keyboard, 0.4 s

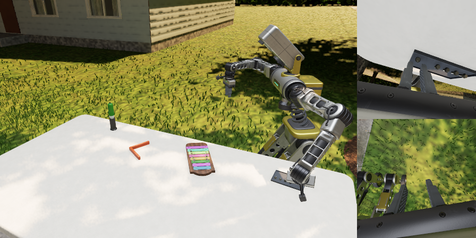R 359 681 1839, -1 100 0, -25 0 97, 40. L 557 803 971, 40 70 59, -87 9 48, 16. Base. Camera 835, -1 43 90, 100 2 0

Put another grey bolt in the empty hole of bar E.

L> f11
